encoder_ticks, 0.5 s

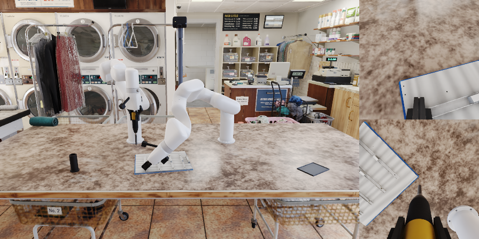R joints 41 -54 -21 152 -17 79 65, 295 -279 247, 0 2 -100, -57 -82 -1, 35. L joints -103 -65 123 88 109 71 -113, 531 -185 39, -8 -71 -70, -99 11 0, 0. Camera 1715 -6 627, -96 0 -27, 0 100 0
2510,1438,1804,3781,1857,2950,2792,35,875,1307,3452,3046,3283,2859,766,0

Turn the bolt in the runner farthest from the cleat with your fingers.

2510,1438,1804,3778,1858,2952,2792,0,878,1310,3450,3047,3279,2859,771,15
